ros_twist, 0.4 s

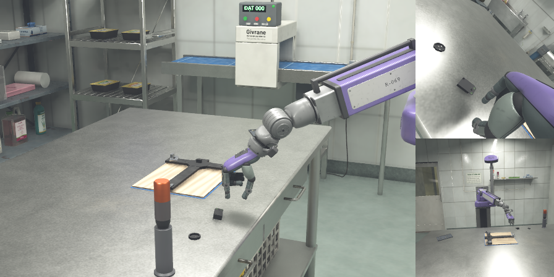R 557 331 49, -1 0 -100, 95 31 -1, 14, tips 15 24 122, 15 71 123, 6 36 87, -9 31 78, -18 32 70. Base. Camera 56 1738 652, 37 -89 -28, -92 -38 -1

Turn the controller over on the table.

twist: {linear: {x: 0.005, y: 0.008, z: 0.014}, angular: {x: 0.03, y: 0.01, z: 0.00}}
gripper: {position: 0.014}
thumb: {thumb_x: 0.000, thumb_y: 0.000, thumb_z: 0.000}
index: {index_x: 0.000, index_y: 0.000, index_z: 0.000}
middle: {middle_x: 0.000, middle_y: 0.000, middle_z: 0.000}
ring: {ring_x: 0.000, ring_y: 0.000, ring_z: 0.000}
little: {little_x: 0.000, little_y: 0.000, little_z: 0.000}
cmd_vel: {linear: {x: 0.000, y: 0.000}, angular: {z: 0.000}}
